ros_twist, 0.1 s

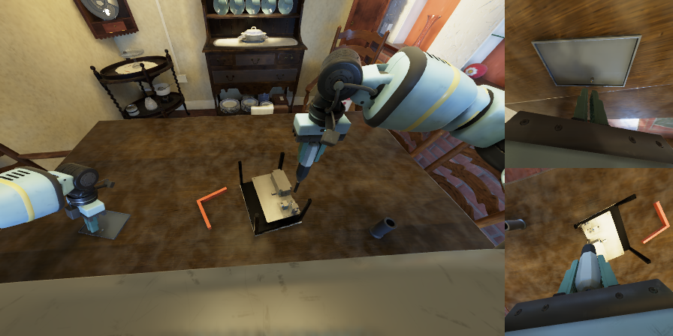R 450 -177 301, -1 1 -100, 0 100 1, 33. L 399 540 46, -38 22 -90, -51 -86 0, 6. Base. Camera 142 -5 633, 64 -4 -77, -6 -100 0

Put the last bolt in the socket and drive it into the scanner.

right_twist: {linear: {x: 0.010, y: 0.004, z: -0.018}, angular: {x: -0.07, y: 0.04, z: 0.00}}
right_gripper: {position: 0.023}
left_twist: {linear: {x: 0.000, y: 0.000, z: 0.000}, angular: {x: 0.00, y: 0.00, z: 0.00}}
left_gripper: {position: 0.008}
cmd_vel: {linear: {x: 0.000, y: 0.000}, angular: {z: 0.00}}
